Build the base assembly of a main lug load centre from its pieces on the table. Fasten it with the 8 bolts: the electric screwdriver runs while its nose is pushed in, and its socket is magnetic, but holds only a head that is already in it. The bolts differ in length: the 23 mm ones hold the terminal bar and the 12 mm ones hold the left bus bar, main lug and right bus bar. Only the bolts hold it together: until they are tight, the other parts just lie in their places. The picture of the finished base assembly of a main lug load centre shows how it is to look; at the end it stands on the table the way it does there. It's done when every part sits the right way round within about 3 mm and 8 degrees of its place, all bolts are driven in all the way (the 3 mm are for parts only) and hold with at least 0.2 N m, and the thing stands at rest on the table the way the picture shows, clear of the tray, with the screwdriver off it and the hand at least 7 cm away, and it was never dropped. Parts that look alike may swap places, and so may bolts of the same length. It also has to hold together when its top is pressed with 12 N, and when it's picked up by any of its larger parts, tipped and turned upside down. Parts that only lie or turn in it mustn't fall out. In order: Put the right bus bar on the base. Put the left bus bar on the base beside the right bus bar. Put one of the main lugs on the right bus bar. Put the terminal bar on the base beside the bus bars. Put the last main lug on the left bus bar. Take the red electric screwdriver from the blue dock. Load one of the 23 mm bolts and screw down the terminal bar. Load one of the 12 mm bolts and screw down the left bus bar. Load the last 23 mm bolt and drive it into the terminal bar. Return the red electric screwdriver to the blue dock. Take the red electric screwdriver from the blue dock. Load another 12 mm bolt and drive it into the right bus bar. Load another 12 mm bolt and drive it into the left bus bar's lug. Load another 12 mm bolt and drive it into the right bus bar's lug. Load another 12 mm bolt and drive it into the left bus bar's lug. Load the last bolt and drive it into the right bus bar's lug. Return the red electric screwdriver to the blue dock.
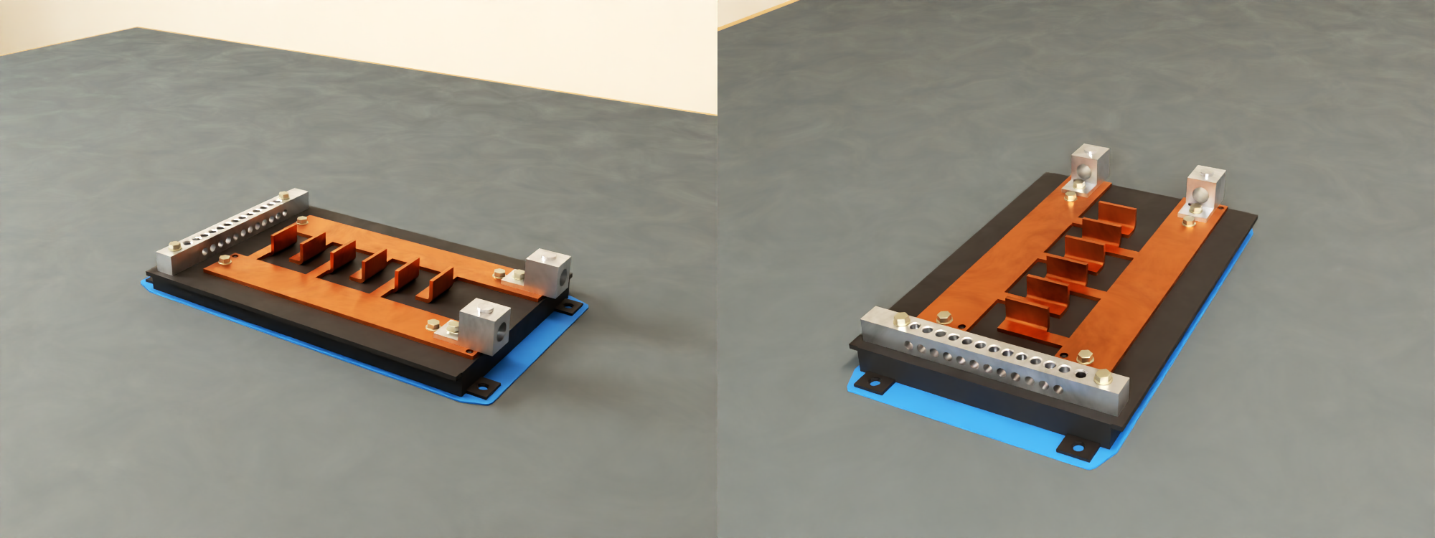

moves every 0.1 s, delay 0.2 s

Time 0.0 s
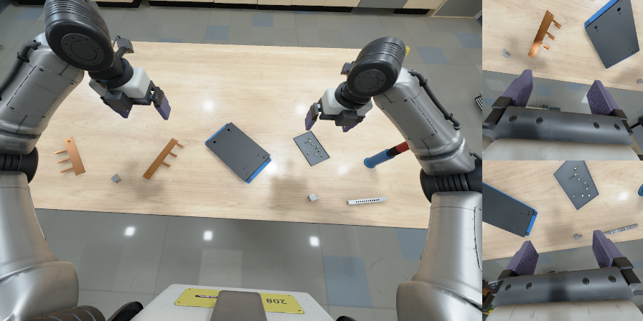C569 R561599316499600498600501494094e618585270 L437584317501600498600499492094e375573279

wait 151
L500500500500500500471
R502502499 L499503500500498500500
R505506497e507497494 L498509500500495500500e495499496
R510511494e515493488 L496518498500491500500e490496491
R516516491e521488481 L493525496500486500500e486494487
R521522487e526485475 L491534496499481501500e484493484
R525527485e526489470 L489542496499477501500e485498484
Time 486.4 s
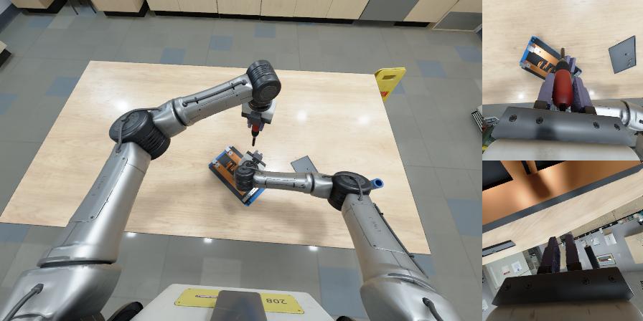C569 R520668323535558574425471559013e585626272 L513622331500600497593499465030e439589301

R532503493503526529500 L465503481500530500500
R533503495503526527500 L462504481500532500500
R533502495503527527500 L461505480499533501500
R533502494502529526500 L462506480499533501500e459497489
R532503493501529525500 L462506481500532500500
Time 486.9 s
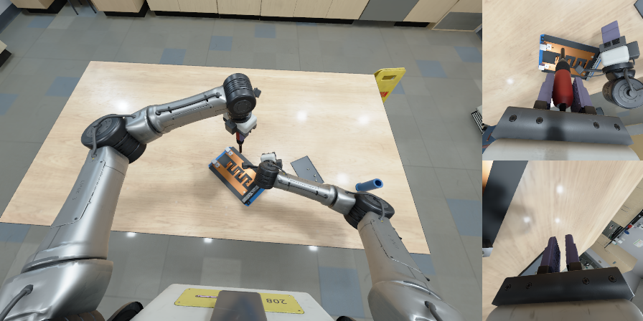C569 R538669320531572562484440578013e600632257 L497625323499600498568499426030e421591298

R531503493501530524500 L465507483500529500500
R531503494501531523500e516504476 L470510485500524501500
R532503494501532522500 L479512489500518501500
R532502493500532521500 L487514493499511500500
R532502492499533520500 L493512497499506500500
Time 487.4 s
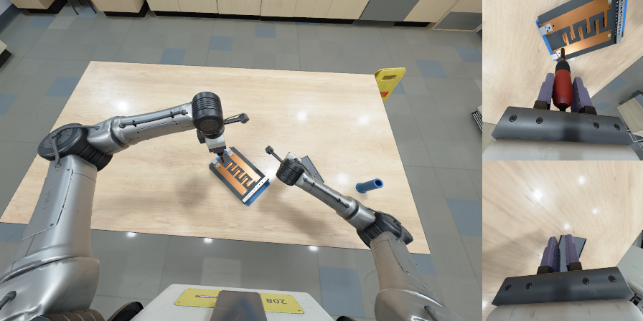C569 R556671316525584548553447566013e610636242 L478629313497600499519500402030e401591291

R532502492499533519500 L497509499
R532503492499534518500 L500505500
R532503492498535517500
R531503493497534515500
R529503494497533514500
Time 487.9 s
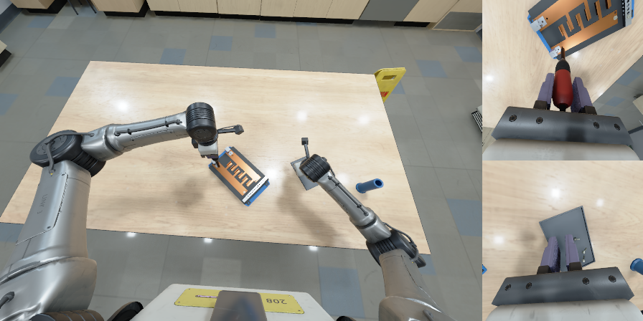C569 R572672312518592536593473524013e615638229 L475634311497600499508499400030e397593288

R525505495498530511500
R521506495498524508500
R514507497498516506500
R508506498499509503500
R503504500500504501500
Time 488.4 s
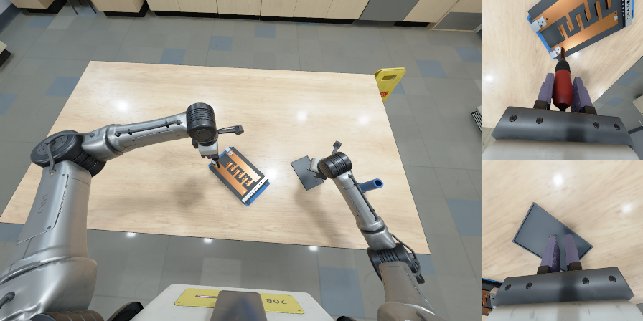C569 R588675307511597523594498467013e614641222 L475635311497600499508499400030e397593288

hold
R500500500
hold
hold
hold
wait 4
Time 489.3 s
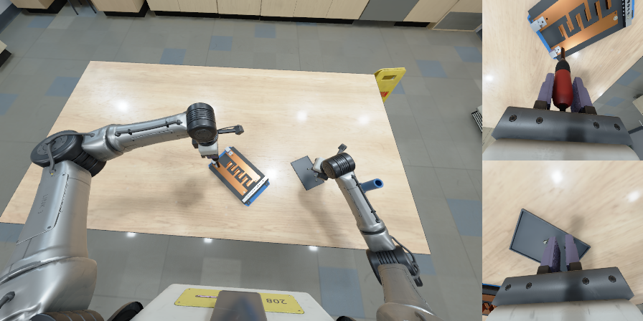C569 R591677306509597521590501456013e613641221 L475635311497600499508499400030e397593288

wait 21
L500500501
L499501501
L499503501
L499503501
L500503500
L500503500
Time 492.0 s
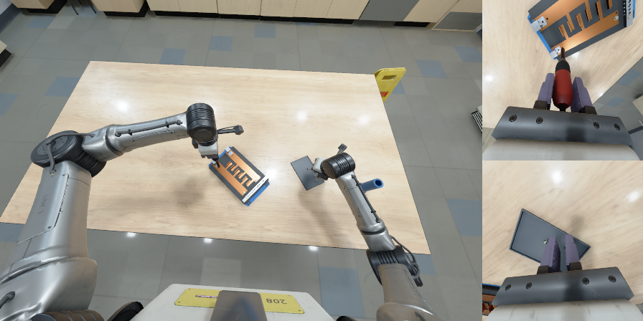C569 R591677306509597521590501456013e613641221 L475635312497600499508499400030e397593288

L500503500
L500503500
L500503500
hold
hold
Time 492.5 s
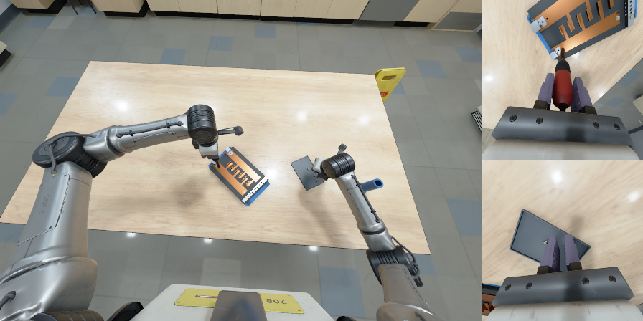C569 R591677306509597521590501456013e613641221 L475637312497600499508499400030e397594288

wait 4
L500501500
L500500500
L500499500
L501498500
L501498501
L500499501
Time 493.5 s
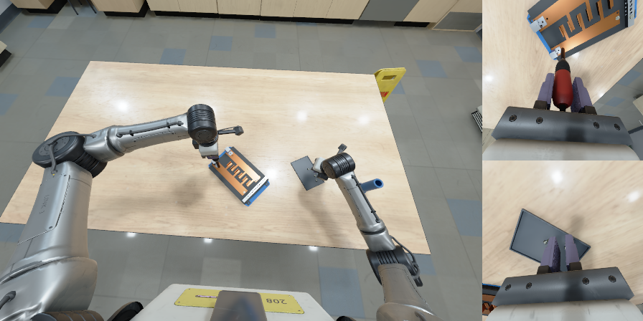C569 R591677306509597521590501456013e613641221 L475636312497600499508499400030e397594288

L500501501
L500502501
L500502500
hold
L499500501
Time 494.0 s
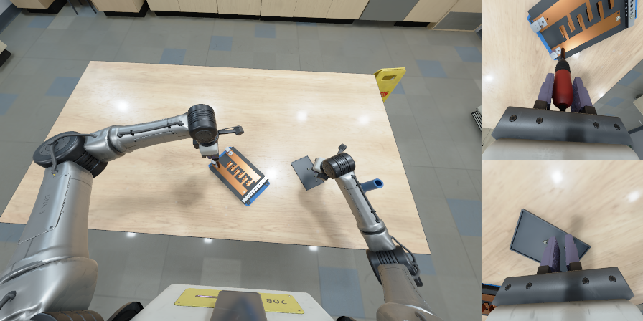C569 R591677306509597521590501456013e613641221 L475637312497600499508499400030e397594288

hold
hold
L500499500501500500500
hold
hold
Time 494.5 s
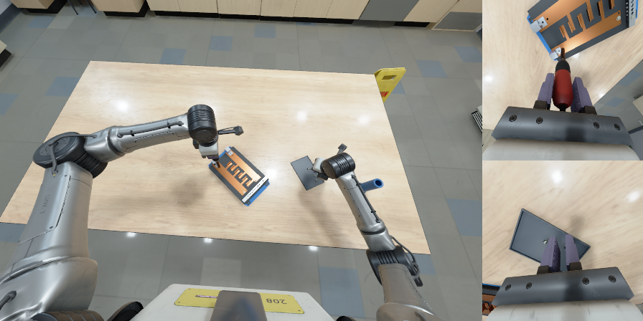C569 R591677306509597521590501456013e613641221 L475637312497600498508499400030e397594288

hold
hold
L500501501
L500505501
L500507501
L500507500
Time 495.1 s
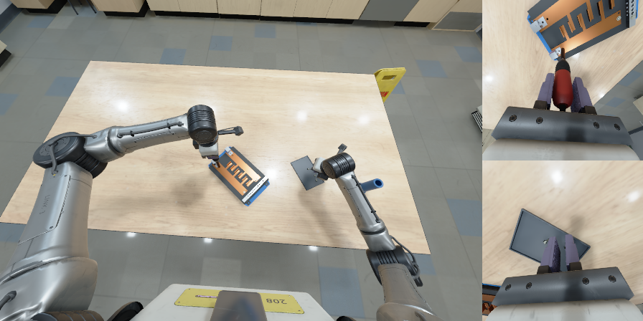C569 R591677306509597521590501456013e613641221 L475637312497600499508499400030e397595288

L500508500
hold
hold
L500505499
hold
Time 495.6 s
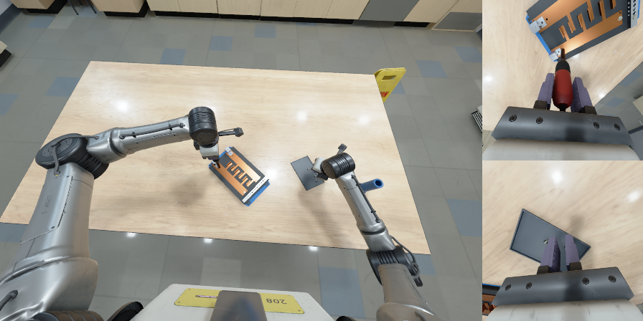C569 R591677306509597521590501456013e613641221 L475639312497600498508498400030e397596288

L500505499
L500505499
L500506499
hold
hold
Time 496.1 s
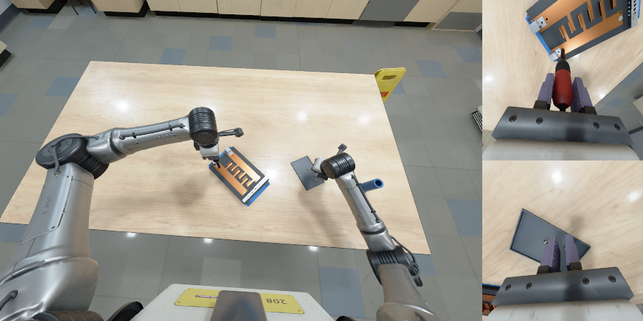C569 R591677306509597521590501456013e613641221 L475639312497600499508499400030e397596288

hold
hold
L500506499
hold
hold
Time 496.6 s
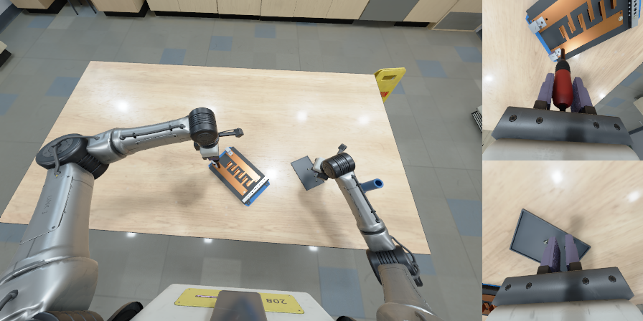C569 R591677306509597521590501456013e613641221 L475640312497600499508499400030e397596287

L500506499
hold
hold
L500506499
hold
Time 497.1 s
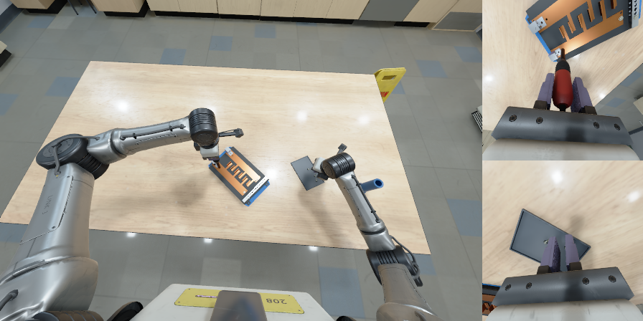C569 R591677306509597521590501456013e613641221 L475640312497600499508499400030e397596287

L500506499
hold
L500506499
hold
hold
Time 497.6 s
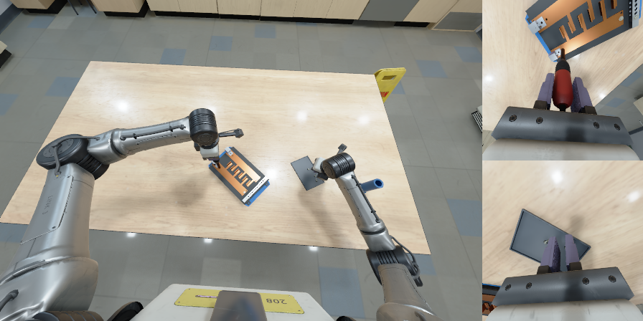C569 R591677306509597521590501456013e613641221 L475640312497600499508499400030e397596287

L499506499
hold
hold
hold
hold
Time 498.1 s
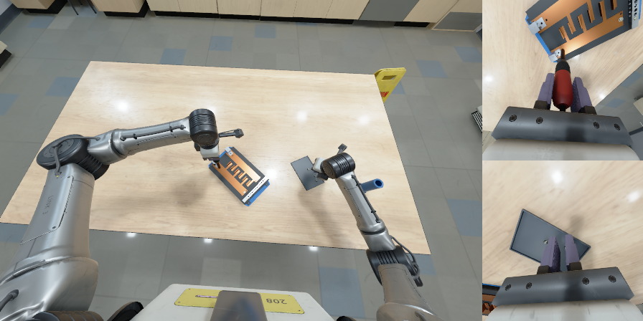C569 R591677306509597521590501456013e613641221 L475641312498600499508499400029e397596287

L499507499
hold
hold
hold
hold
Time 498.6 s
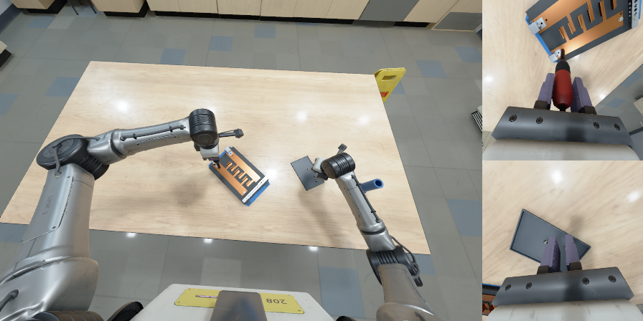C569 R591677307509597521590501456013e613641220 L475641312498600499508499400029e397596287

Le506537487
hold
hold
hold
hold
hold
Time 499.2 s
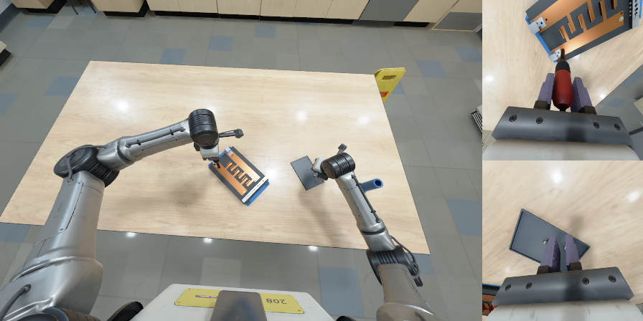C569 R591677306509597521590501456013e613641221 L475641312497600499508499400029e399605284

hold
hold
hold
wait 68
R501502500 L500505500
R502505500 L500504500
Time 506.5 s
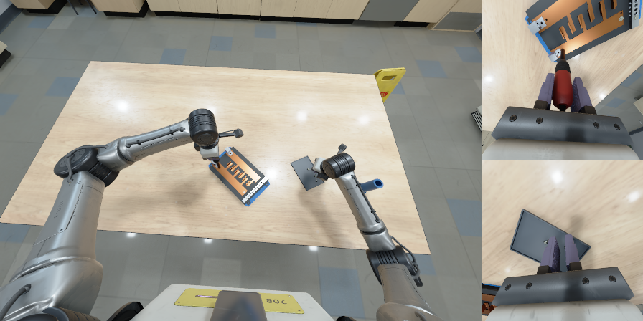C569 R591677307509597521590501456013e613641220 L475641312498600499508499400029e399605284

R501508500 L500500500
R501510500 L500494501
R501511500499499500500 L501488501
R501511500 L502482502
R501509501 L507477505e506484510
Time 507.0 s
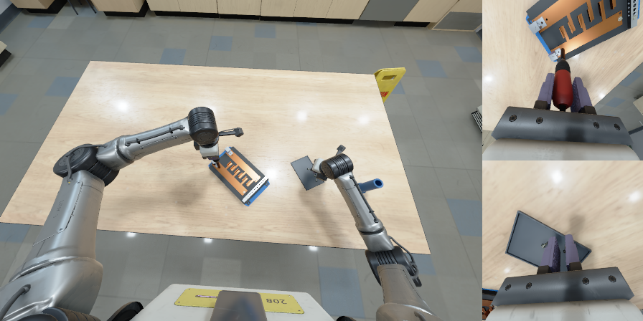C569 R591680307509598520590501456013e613642220 L475639312497600498508499400029e399604285

R501508500500500500487 L513477508e511478515
L523481512
R500503501 L532485515e530482519
L539489519e536478521
Re502498500 L542491523
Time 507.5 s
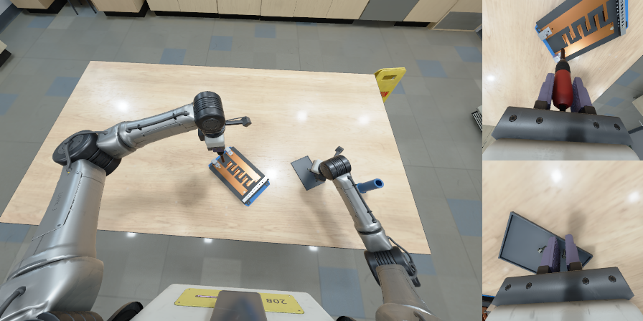C569 R592683307509598520590501456013e612642220 L482628316497600499508499400029e404597291

L543491524
L543491523
L539493520
L533494517501500500500
L524496512
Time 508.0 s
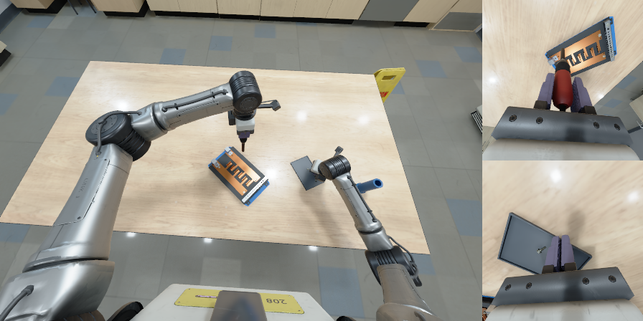C569 R592684307509598520590500456003e613642220 L505624328497600499508499400029e426589300

L516498508
L507499504
hold
hold
hold
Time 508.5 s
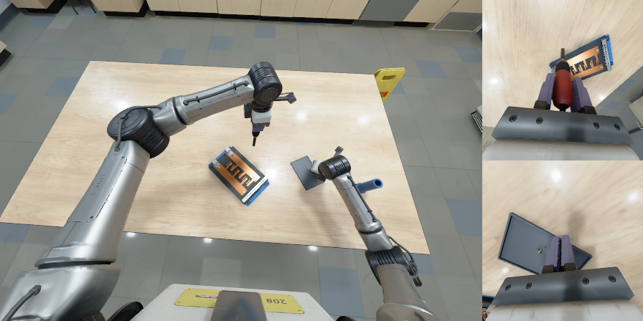C569 R592684307509598520590500456003e613642220 L515623332497600499508500400029e440587301

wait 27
R499501500
R499499500
R498495500501499500500
R495490501501495498500
R491488503501489496500
R485489506502481493500
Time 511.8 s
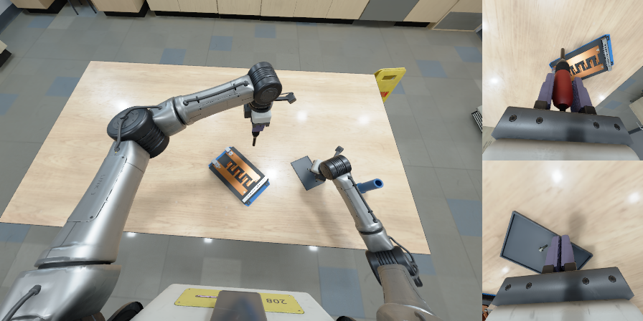C569 R591682307509597521591501458003e613642220 L514623332497600500508500400029e440587301

R478490507503474490500
R472494508504469487500
R469496509504466485500
R468498509503465483500
R467498509502465481500
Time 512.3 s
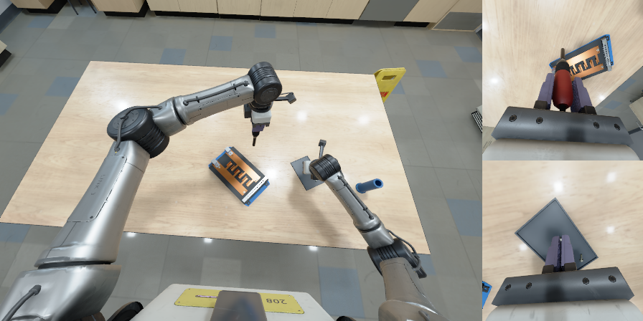C569 R582678310514595529599487493003e615639225 L515623332497600500508500400029e440587301

R467498510502465480500
R468498510501466479500
R468498510501467478500
R468497510500468477500
R467497510500469476500
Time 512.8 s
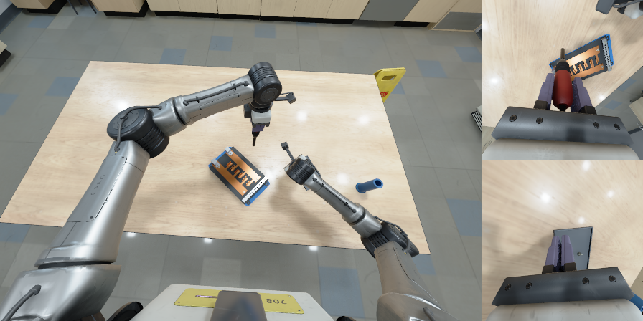C569 R563676317524585546568451555003e612637236 L515623332497600500508500400029e440587301

R467496510499470475500
R468496509499471473500
R469496509499472473500
R468497509498473472500
R467497509497473470500e475489532
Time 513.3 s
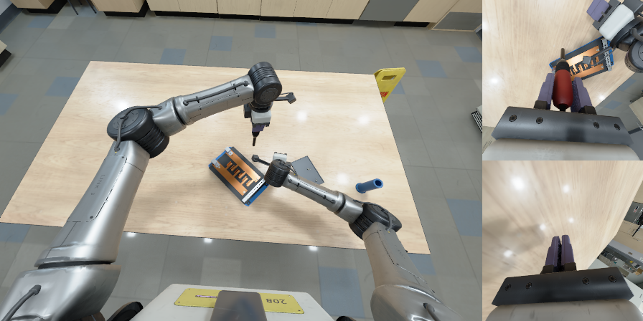C569 R544674322531573561501435576003e603635250 L515623332497600500508500400029e440587301

R466497509497475469500
R467498509497476469500
R468497509497477468500
R469496509496479468500 L500499500
R472496508496482471500
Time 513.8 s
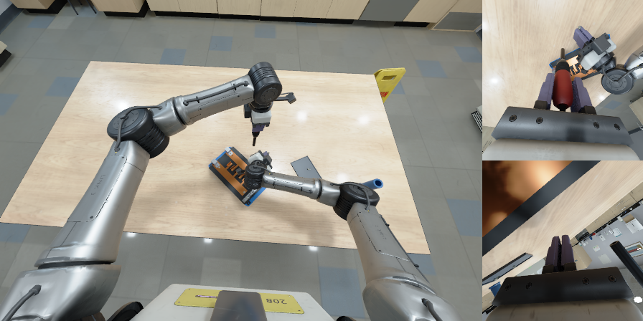C569 R526673327536557574435459563003e589630266 L514623332497600500508500400029e440587301

R477497506497485475500
R484498504498490482500
R489499503498494489500
R495500501499497495500
hold
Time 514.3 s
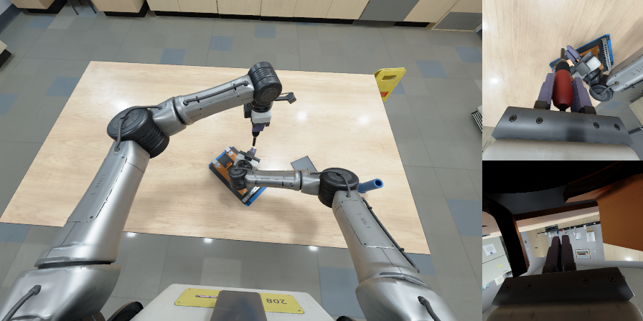C569 R513672330538544581410498543003e575625276 L515623332497600500508500400029e440587301

hold
hold
hold
hold
hold
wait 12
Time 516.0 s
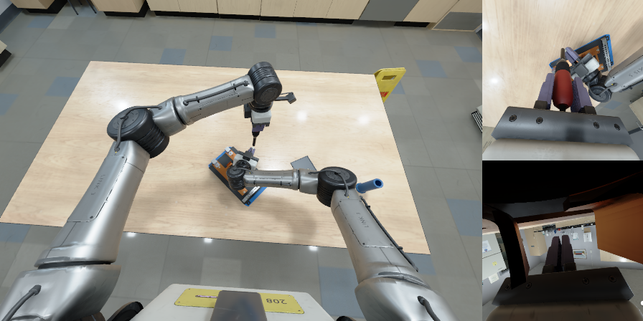C569 R512672330537544582409500541003e574624276 L514623332497600500508500400029e440587301

R500500501
hold
R500499502
R501498504
R502498505
R502498504
R501497503
R500497502
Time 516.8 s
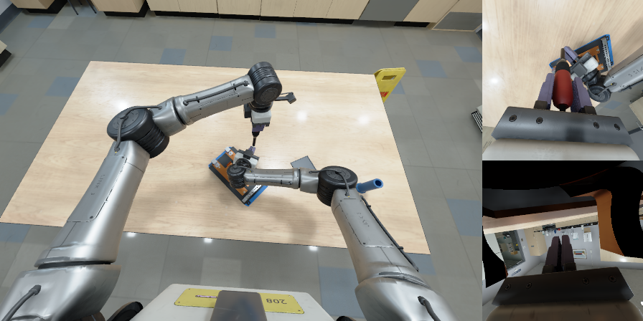C569 R513671331537543582409500541003e574624277 L514623332497600500508500400029e440587301

R500498501
R500499500
R500499500
R501499501
R500499501 L500499500500498500500
R499499500 L500500500499495500500
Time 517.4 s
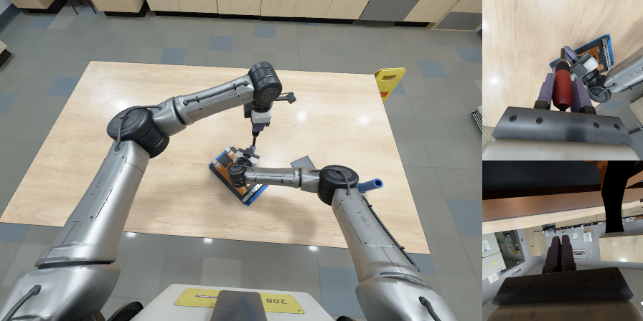C569 R513670332537544582409500541003e574623277 L514623332497600500508500400029e440587301

R498499499 L500500500499490500500
R500499498 L500500500500486500500
L501499500500484500500
R502501500 L501499501500484500500
L500499501500484499500
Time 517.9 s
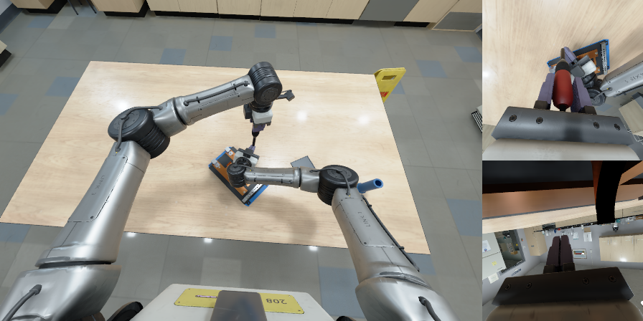C569 R513670332537543582409500541000e574623277 L514623332497600499521500402029e440588301

R500500501 L500499500500484500500
R499500501 L500499500500483500500e500499500
L500500500500483500500
L500499500500484500500
L500499500500484500500
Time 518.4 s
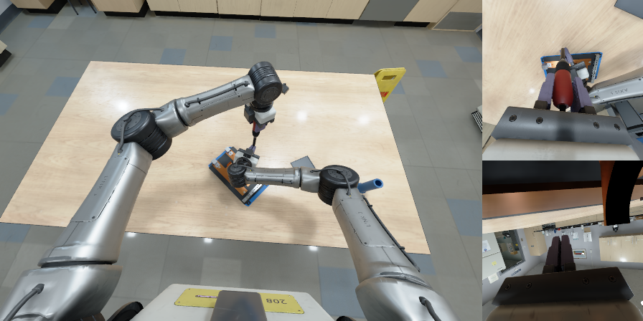C569 R513670332537543582409500541003e574623277 L514623332497600498550500413029e441589301

L500499500500484500500
L500499500500484500500
L500499500500484500500
L500500500500484500500
L500500500500484500500
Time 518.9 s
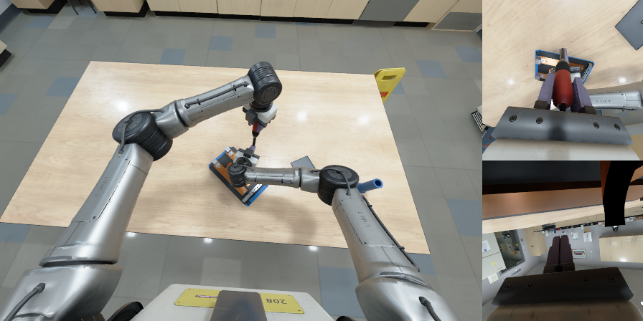C569 R513667330538544582409500542001e574620276 L514620330498600498573500432029e440587299

L500499500500484500500
L500499500500483500500
L500499500500483500500
L500499500500488500500
R500499500 L500499500500494500500
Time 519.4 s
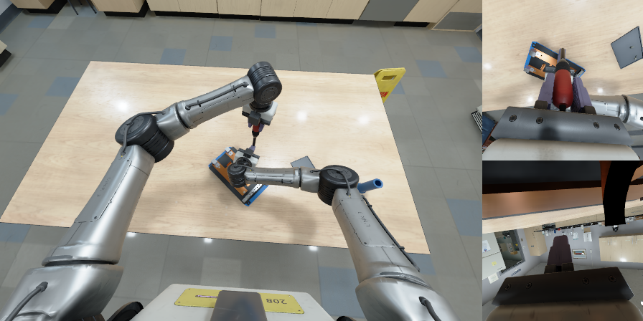C569 R513667330537543582409500542000e574620276 L514620330499600497590500457029e441589299

hold
hold
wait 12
R500500500500500500514
R500500500500500500510
hold
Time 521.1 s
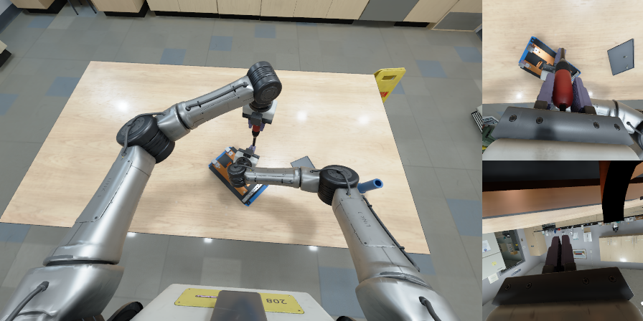C569 R513667330538544582409500542003e574620276 L514620330500600497595499468029e441590299

hold
hold
hold
hold
hold
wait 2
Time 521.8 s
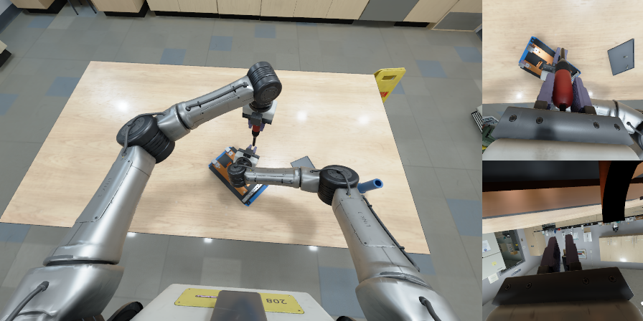C569 R513667330538544582409500542013e574620276 L514620330499600497595500468029e441590299

R500500499
R498499496
R498499492500501501500
R499500489500502504500
R505500487501505510500e509505495
R513500486502509516500 Le500496501
R522501487502513523500 L500499500500502500500
